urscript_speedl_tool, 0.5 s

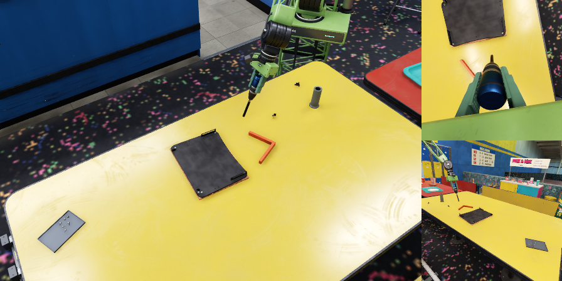R 150 968 1173, -32 92 -21, -51 2 86, 36. Base. Camera 1971, -2 73 68, 100 3 0

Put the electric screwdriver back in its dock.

speedl(in_tool([-0.130, -0.014, -0.147, 0.01, -0.11, 0.27]), a=5)
rq_move(255)
set_base([0.000, 0.000, 0.000])
